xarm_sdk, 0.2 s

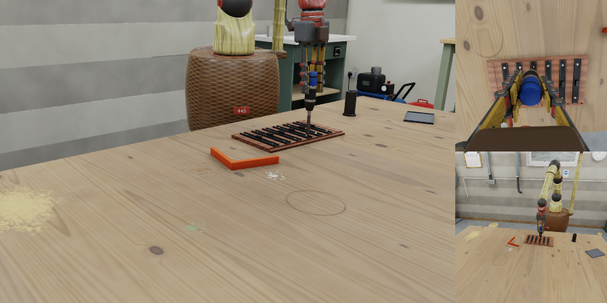R 559 124 162, 5 4 -100, 45 -89 -1, 31. Base. Camera 1772 -334 389, -93 17 -32, 17 98 2
arm.set_servo_cartesian([559.5, 123.7, 162.0, -179.3, -3.3, 26.5])
arm.set_gripper_position(200)
base.move(0.0, 0.0, 0.0)

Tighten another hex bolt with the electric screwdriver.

arm.set_servo_cartesian([560.2, 121.2, 161.7, -179.4, -3.2, 26.5])
arm.set_gripper_position(0)
